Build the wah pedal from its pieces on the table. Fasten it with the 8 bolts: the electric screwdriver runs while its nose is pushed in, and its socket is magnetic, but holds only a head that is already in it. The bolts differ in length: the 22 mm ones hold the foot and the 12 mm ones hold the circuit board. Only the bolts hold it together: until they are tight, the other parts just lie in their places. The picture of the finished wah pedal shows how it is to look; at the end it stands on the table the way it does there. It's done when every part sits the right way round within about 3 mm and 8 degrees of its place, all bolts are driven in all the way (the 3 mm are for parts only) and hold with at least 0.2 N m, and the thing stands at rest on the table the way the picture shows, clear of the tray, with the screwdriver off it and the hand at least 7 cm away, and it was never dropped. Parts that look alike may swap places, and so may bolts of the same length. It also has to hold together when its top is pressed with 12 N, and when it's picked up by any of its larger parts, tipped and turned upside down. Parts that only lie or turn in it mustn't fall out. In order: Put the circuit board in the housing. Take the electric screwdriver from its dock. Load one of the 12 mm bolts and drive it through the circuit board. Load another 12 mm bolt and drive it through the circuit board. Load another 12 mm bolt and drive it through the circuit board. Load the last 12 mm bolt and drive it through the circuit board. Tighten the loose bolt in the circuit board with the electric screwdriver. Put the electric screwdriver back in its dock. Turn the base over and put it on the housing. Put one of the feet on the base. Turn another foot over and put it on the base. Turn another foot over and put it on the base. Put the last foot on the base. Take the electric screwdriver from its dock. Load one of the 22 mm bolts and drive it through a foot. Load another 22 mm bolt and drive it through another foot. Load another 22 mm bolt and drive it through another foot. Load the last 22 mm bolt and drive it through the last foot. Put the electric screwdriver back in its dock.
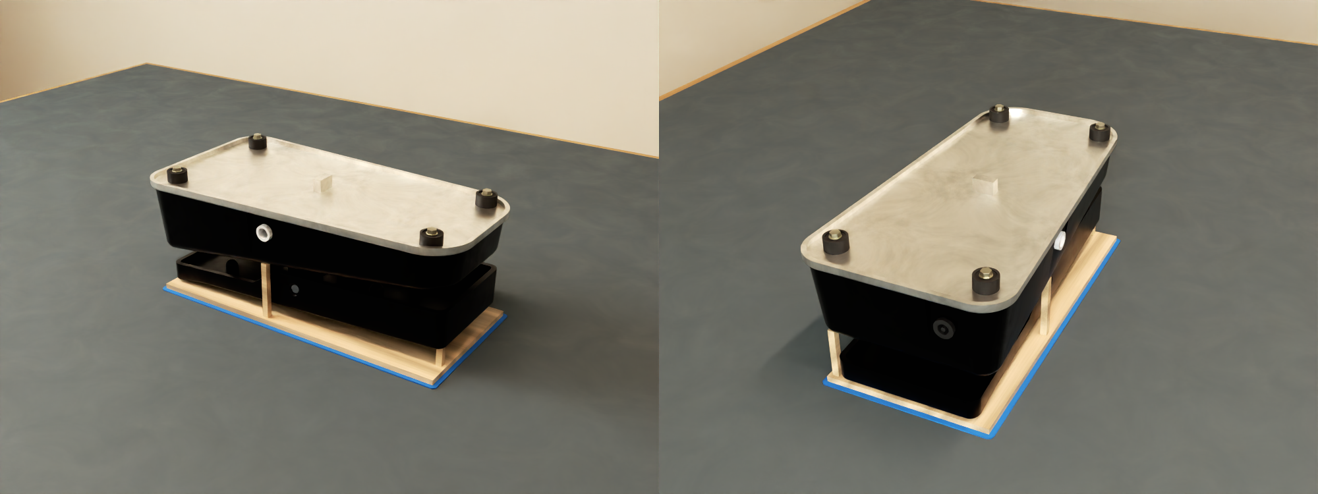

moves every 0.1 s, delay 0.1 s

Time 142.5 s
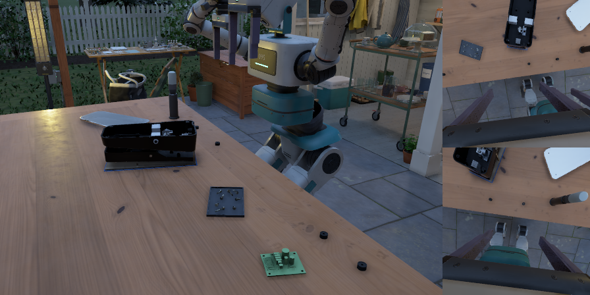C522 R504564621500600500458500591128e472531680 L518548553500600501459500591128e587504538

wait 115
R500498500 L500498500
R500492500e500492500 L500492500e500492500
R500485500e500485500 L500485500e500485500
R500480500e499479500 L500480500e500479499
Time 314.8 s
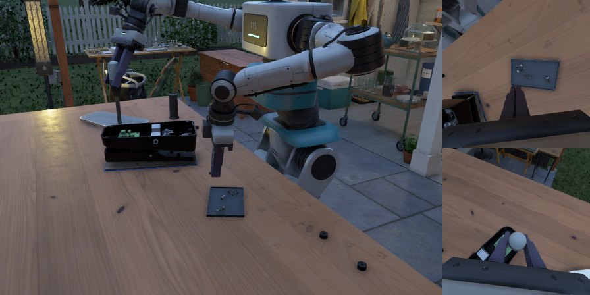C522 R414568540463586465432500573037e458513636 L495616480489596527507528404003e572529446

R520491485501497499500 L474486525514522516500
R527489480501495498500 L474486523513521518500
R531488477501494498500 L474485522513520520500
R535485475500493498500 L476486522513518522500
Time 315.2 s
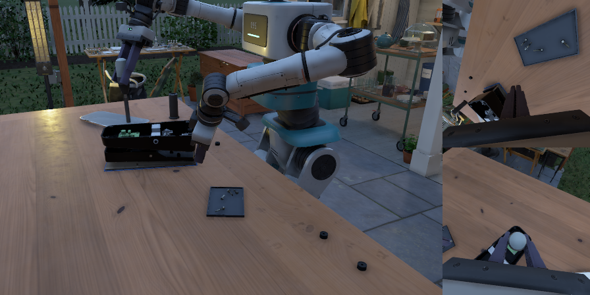C522 R423565532468588464427501569037e459511631 L483609491480584551468543416003e568530446

R538483475500493498500 L478487520512517523500
R539483475500492499500 L480487518511516524500e493507501
R538484476500492500500 L481486516510514525500
R536485474500492500500 L482487514510511526500
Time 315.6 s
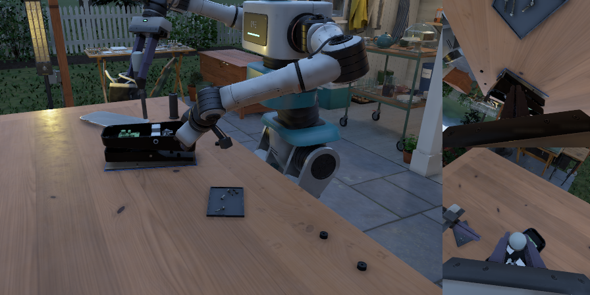C522 R439558521473588461420502560037e461506623 L473603500470564571434540436003e565533446

R534486472499491500500 L483488514510510527500
R531488472499490501500 L486488512509508527500
R530492475499489502500 L488489510508506526500
R528494478498490502500 L491490508507504523500
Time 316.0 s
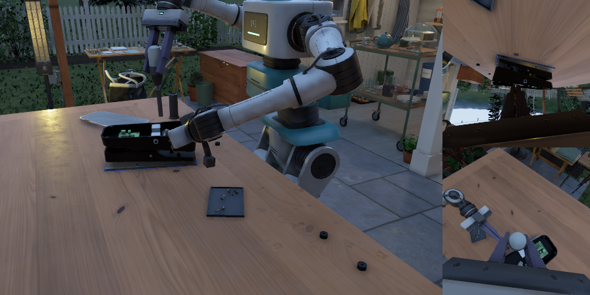C522 R454553509478588458413501548037e465503614 L467598505460538583415517451003e562540447

R524496480498491502500 L493492507506502520500
R516498487499494501500 L495495504503501513500
R506499495 L499498501501500505500
hold
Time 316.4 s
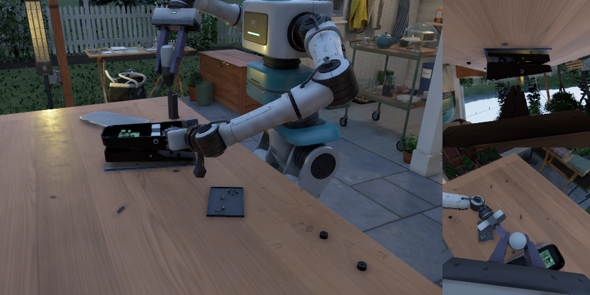C522 R463552502481587454408500539037e467503608 L464595507455522587411499454003e561546449

hold
L500500500
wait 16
R501500501
R500503502
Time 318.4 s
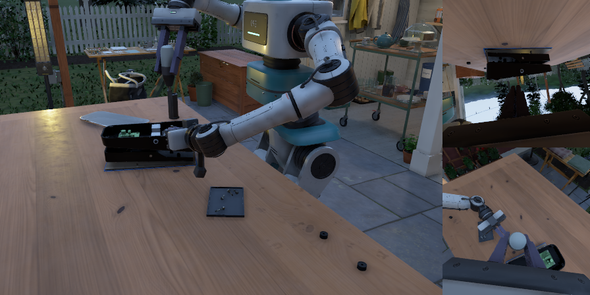C522 R462552502481587454408500539037e467503608 L464595507455522587411500454003e562546449

R500507503
R500510503
R500509502
R500507501
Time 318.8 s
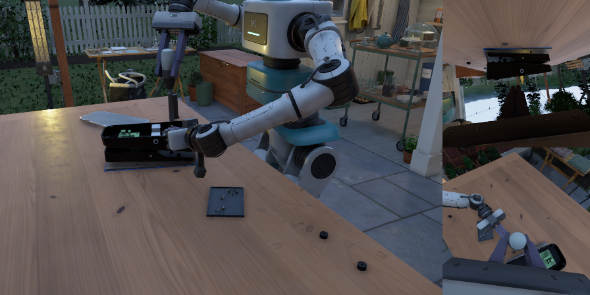C522 R462555503481587454408500539037e466504609 L464595507455522587411500454003e562546449

R500505501 L500499500
R500504500
R500503500
R501505500
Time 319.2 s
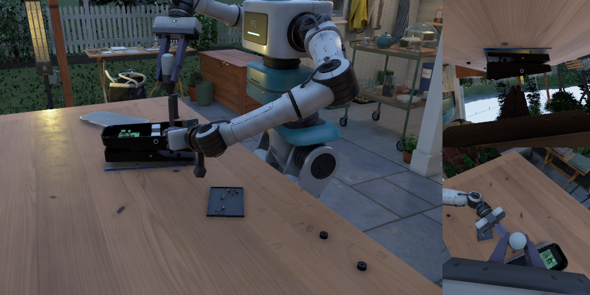C522 R462558503481587454408500539037e466506609 L464595507455522586411500454003e562546448

R501505501
R500504501
hold
R499504500
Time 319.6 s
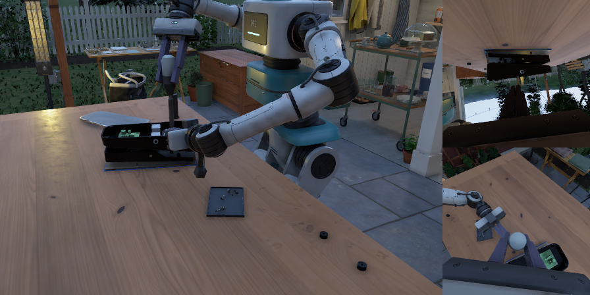C522 R462558503481586454408500539037e465506609 L464596507455523586411500454003e562546448

R500504500
hold
R501503502
R501503502 L501498500501500501500
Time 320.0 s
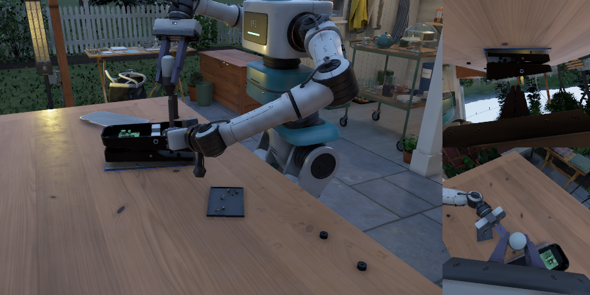C522 R462559503481586453408501539037e465506609 L464595507455522586411500454003e561546449

R500504502 L500499500503500502500
L499499501508500504500
R499505501 L499499502513500507500
R500505501 L500498501515500508500
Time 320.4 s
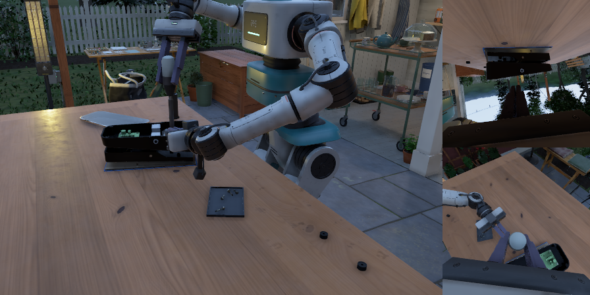C522 R462559503481586453408501539037e465506610 L464595508455517587411499454003e561548449

L500498500512500506500
R501504502
L500498500502500502500
L500497500
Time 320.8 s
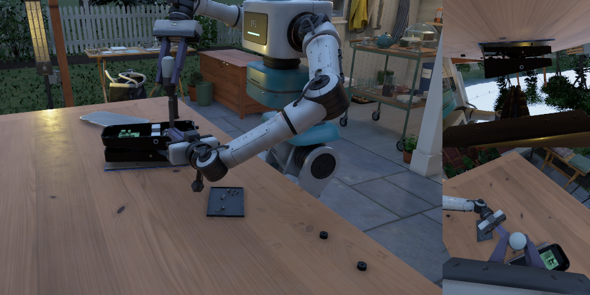C522 R463559503481586453408501539037e465507610 L464596508454500589411499454003e558555452

R500503502
R499500501
R499499501
R500500501
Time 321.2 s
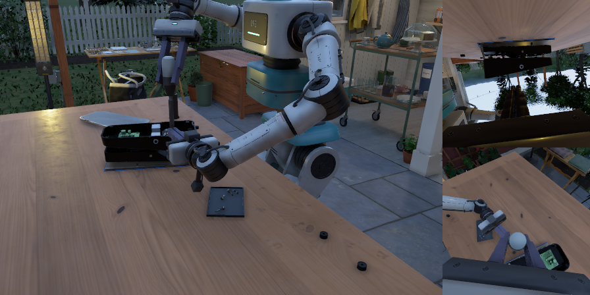C522 R462559503481586453408501539037e465506610 L464595508454500589411499454003e558555452

hold
hold
hold
hold
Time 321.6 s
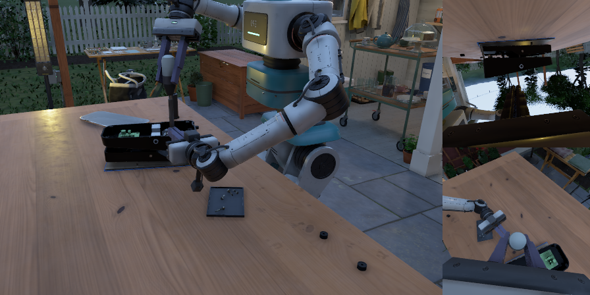C522 R462558503481586453408501539037e465506609 L464595508454500589411499454003e558555452

hold
R500500501
R500498501
R500494501
R501490500
R501488500
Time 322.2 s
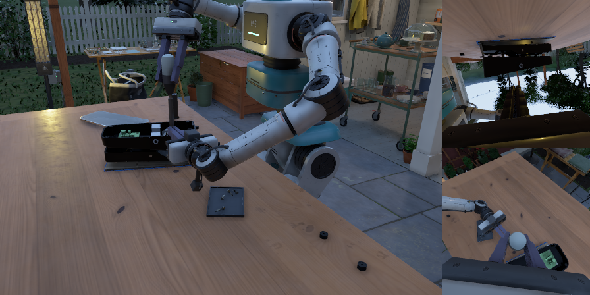C522 R462558503481586453408501539037e465506609 L463594508454499589411499454003e558555452

R500486500
R500487500
R500490500 L501502500
hold
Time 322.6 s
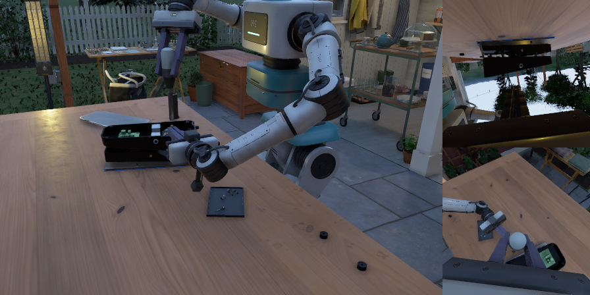C522 R462553503481587454408500539037e466504609 L464595508454499589411499454003e558555452

hold
R500498500
hold
L500500501
R500499500
hold
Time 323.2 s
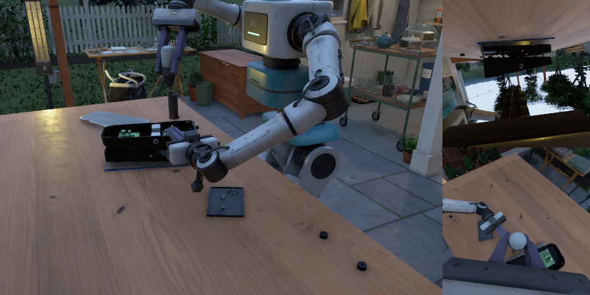C522 R462552503481587454408500539037e467503609 L464595508454499589411499454003e558555452

hold
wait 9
L500501499500500498500
L501503498499499496500
L501506496498499492500
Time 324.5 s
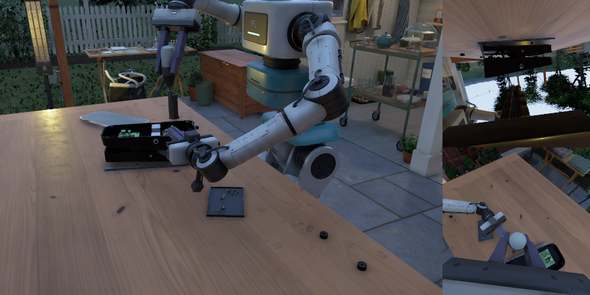C522 R462552503481587454408500539037e467503609 L464595508454499589411500454003e558555452

L500508493496498488500
L500512490495497484500
L502516486494496479500
L504518484493495476500
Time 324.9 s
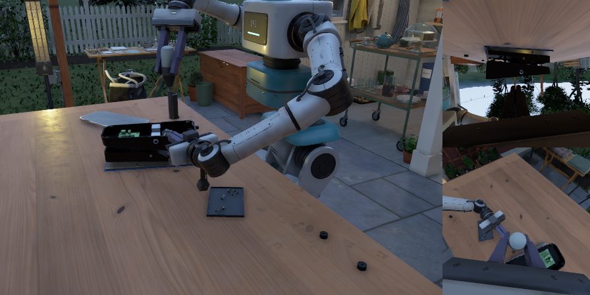C522 R462552503481587454408500539037e467503609 L464599505452512587414513451003e560551450

L505519483492494474500
L507518482492493474500
L508517481492491474500
L510516480492490474500
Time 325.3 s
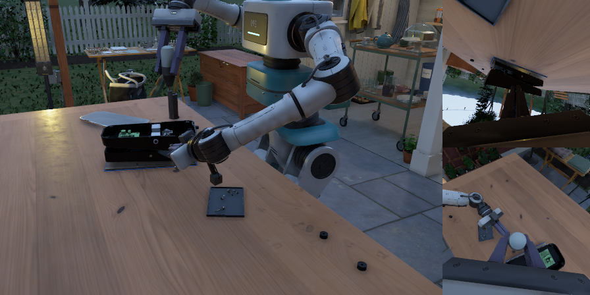C522 R462552503481587454408500539037e467503609 L466607498455539580428537441003e562544448

L513515480492489475500e502481497
L516514480492488476500
L518513481491488476500
L519512480490487477500
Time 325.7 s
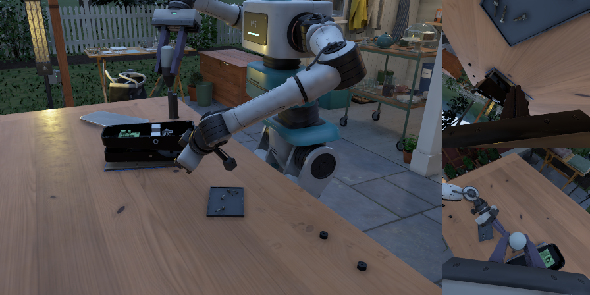C522 R462552503481587454408500539037e467503609 L471614489462564567456551426003e564536447

L521511479490485478500
L524510480489484479500
L526510480488484480500
L528509480487483481500
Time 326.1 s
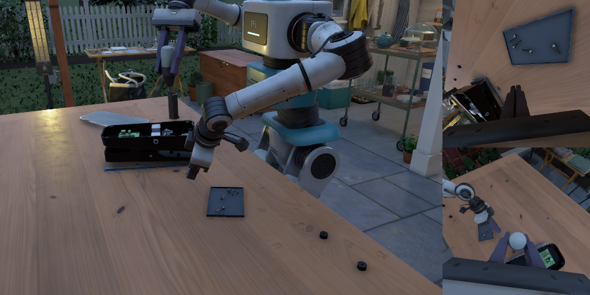C522 R462552503481587454408500539037e467503609 L482619479476586545495545411003e567530446

L530508480486482482500
L533508482485482484500
L536509485485483486500
L535511488485484489500
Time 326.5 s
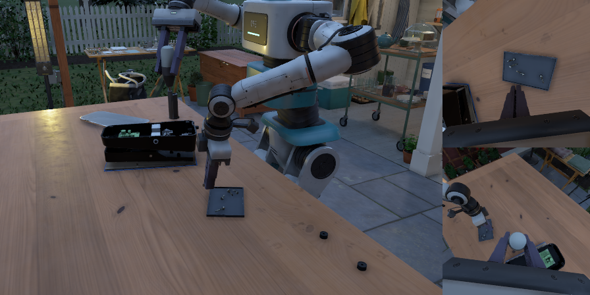C522 R462552503481587454408500539037e467503609 L496623471490597520528523407003e572529446

L530513491487487492500
L523513494490490494500
L515511496493493496500
L509509498496496498500
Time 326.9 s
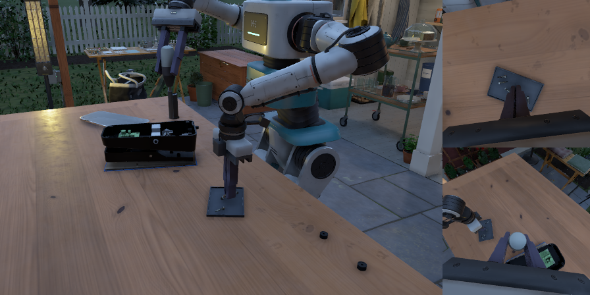C522 R462552503481587454408500539037e467503609 L507628467498600503545504411003e574529446

L504507499
L501505500
hold
hold
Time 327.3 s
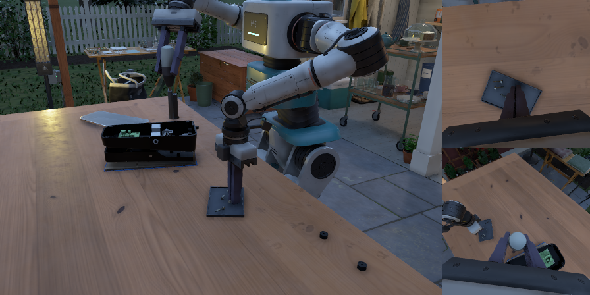C522 R462552503481587454408500539037e467503609 L509631466500600500548500412003e573530446

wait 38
L500500500500500500514
L500500500500500500507
hold
hold
hold
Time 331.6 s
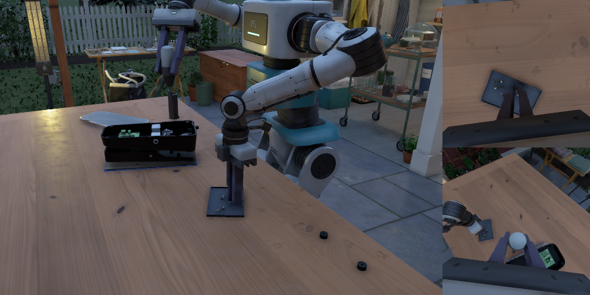C522 R462552503481587454408500539037e467503609 L509631466500600500548500412017e573530446

hold
hold
L500498500
L500496500
L500493500
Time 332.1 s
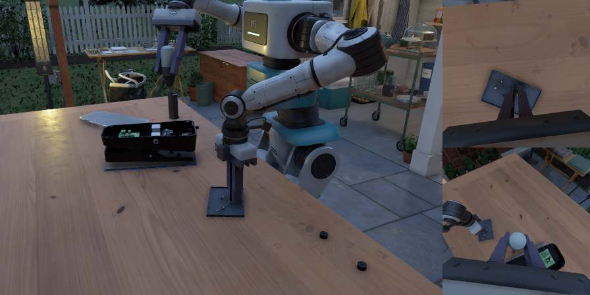C522 R462552503481587454408500539037e467503609 L509631466500600500548500412009e573530446

L501492499
L502491499
L502492500
L501495501
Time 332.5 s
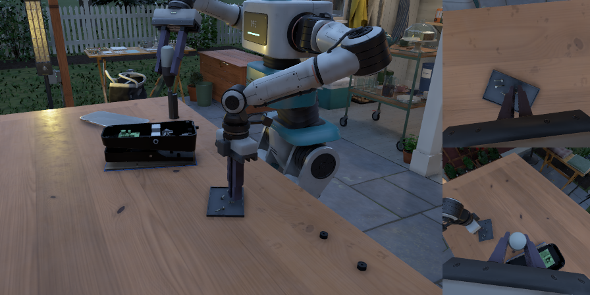C522 R462552503481587454408500539037e467503609 L509627466500600500548500412009e575529446

L500497502
hold
hold
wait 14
L500503500
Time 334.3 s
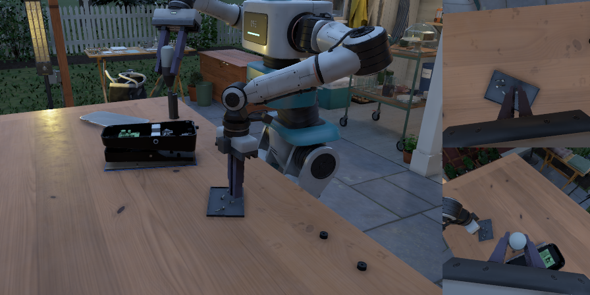C522 R462552503481587454408500539037e467503609 L509626466500600500548500412009e576529446

L500506500
L499509500
L499511500
L499510500
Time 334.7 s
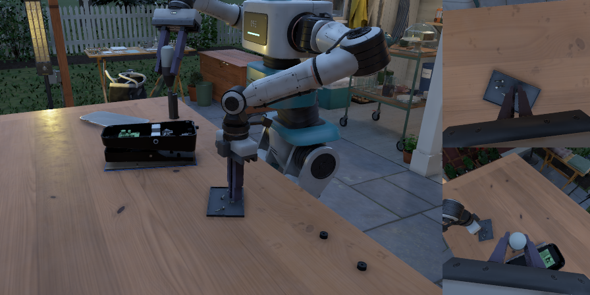C522 R462552503481587454408500539037e467503609 L509629466500600500548500412009e574530446

L499507499
hold
hold
hold
L501501500500500500491
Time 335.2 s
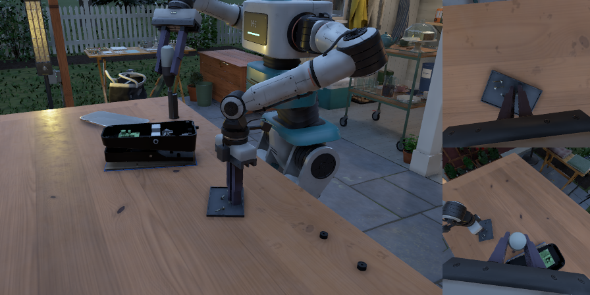C522 R462552503481587454408500539037e467503609 L509631466500600500548500412009e573530446

hold
hold
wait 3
L500500500
L500498501
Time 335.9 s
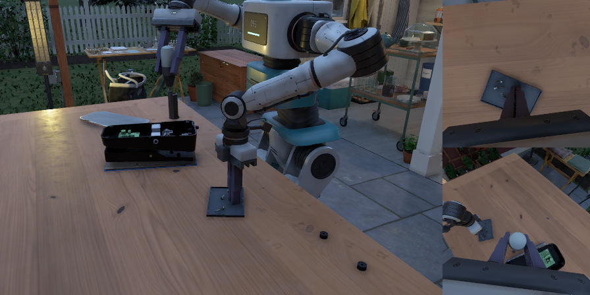C522 R462552503481587454408500539037e467503609 L509631466499600500548500412003e573530446

L500492501
L499486501
L499484501
L500486500
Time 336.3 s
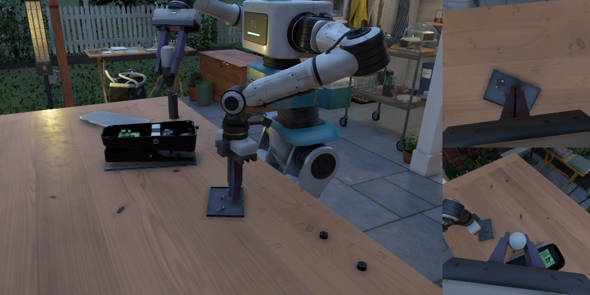C522 R462552503481587454408500539037e467503609 L509626467499600500548500412003e575529446

L500490499
hold
hold
hold
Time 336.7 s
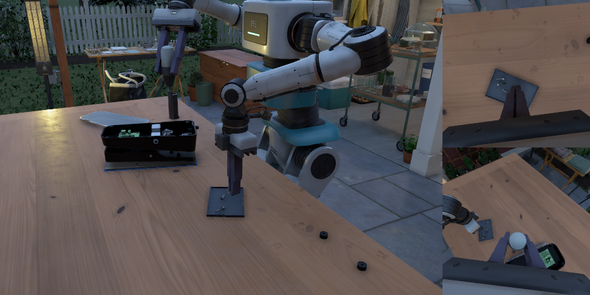C522 R462552503481587454408500539037e467503609 L509624466500600500548500412003e576529446

hold
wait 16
L498499501502502501500
L495497503505506501500
L490496505508510502500
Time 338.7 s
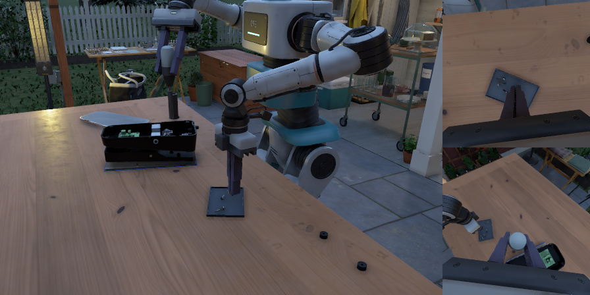C522 R462552503481587454408500539037e467503609 L508624467499600501547501411003e576529446

L486494507510513504500
L482492509513517507500
L478490512516520509500
L475488515517522511500
